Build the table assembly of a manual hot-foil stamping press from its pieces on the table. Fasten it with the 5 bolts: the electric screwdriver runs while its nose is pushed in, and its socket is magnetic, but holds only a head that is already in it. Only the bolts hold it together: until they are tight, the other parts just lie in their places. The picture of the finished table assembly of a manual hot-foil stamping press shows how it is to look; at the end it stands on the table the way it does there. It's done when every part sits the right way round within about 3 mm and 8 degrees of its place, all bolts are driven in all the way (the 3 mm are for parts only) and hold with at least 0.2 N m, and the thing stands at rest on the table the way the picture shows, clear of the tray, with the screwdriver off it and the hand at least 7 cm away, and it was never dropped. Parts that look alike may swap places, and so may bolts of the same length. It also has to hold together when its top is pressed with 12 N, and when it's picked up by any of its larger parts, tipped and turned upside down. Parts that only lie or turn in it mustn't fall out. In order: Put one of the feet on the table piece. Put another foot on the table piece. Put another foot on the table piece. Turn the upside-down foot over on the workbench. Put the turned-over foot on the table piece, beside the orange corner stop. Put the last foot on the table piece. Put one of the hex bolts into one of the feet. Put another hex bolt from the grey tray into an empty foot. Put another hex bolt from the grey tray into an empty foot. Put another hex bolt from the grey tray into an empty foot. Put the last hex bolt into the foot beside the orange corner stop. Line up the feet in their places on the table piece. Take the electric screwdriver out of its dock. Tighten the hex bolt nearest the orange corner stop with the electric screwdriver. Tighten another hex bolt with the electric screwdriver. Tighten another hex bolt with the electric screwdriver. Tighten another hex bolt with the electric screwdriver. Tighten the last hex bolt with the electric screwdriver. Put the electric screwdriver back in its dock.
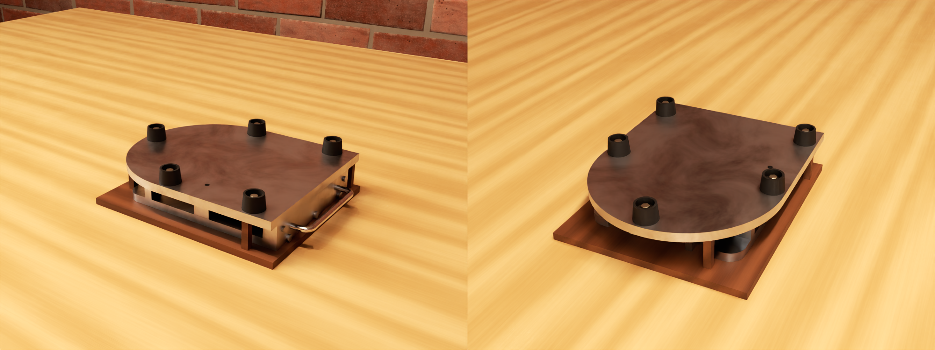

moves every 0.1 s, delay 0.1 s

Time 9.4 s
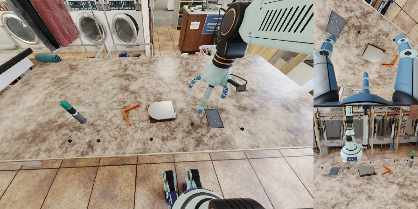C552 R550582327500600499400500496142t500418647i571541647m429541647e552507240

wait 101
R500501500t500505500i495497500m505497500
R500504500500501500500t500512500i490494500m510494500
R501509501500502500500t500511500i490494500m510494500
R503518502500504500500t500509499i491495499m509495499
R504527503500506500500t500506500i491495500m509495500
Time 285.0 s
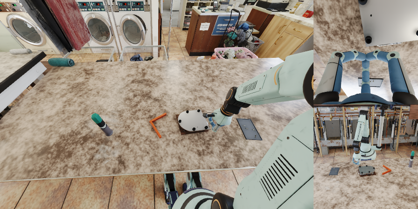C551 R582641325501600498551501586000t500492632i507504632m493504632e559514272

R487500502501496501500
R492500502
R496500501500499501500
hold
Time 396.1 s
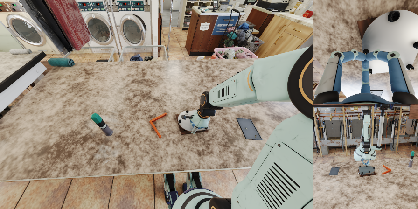C551 R557645323500600498555501584001t500492632i507504632m493504632e553513271

hold
R500501500
hold
R500501500
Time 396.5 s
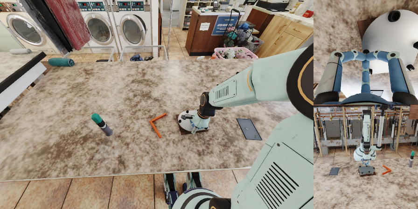C551 R557645323500600498555501584001t500492632i507504632m492504632e553513271

R500500500
hold
hold
hold
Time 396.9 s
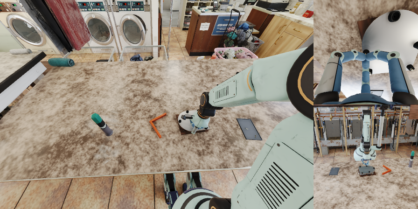C551 R557645323500600499555501584001t500492631i507504632m493504632e553513271

hold
hold
hold
hold
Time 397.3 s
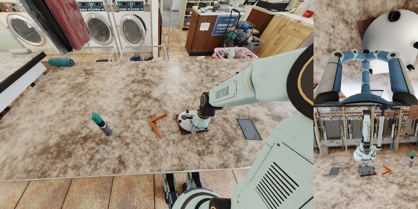C551 R557645323500600499555501584001t500492631i507504632m493504632e553513271

Rm501499500
hold
R500501500
hold
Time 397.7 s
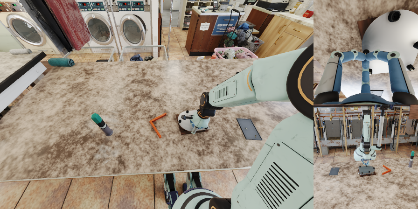C551 R557645323500600499555501584000t500492631i507504632m493504632e553513271

R500500500
Rt500501500i498499499m502499499
hold
hold
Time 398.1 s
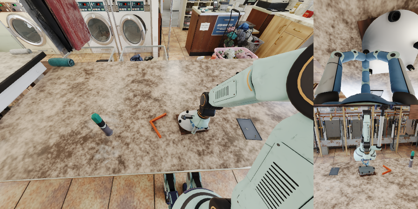C551 R557645323500600499555501584000t500492632i507504632m493504632e553513271

hold
hold
Rt500501500
R500499500
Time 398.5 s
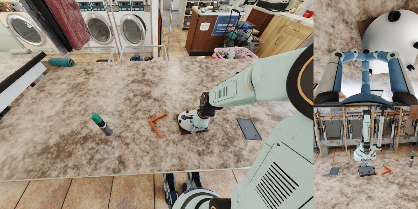C551 R557645323500600499555501584000t500492632i506504631m493504632e553513271

R500498500
R500498500
hold
hold
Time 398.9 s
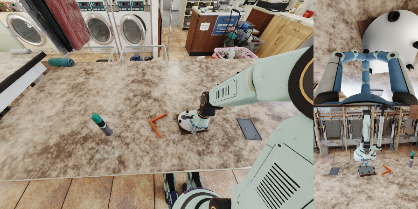C551 R557645323500600499555501584000t500493632i506504631m493504632e553513271

hold
hold
hold
Ri498499499
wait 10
R500500501
R500501501
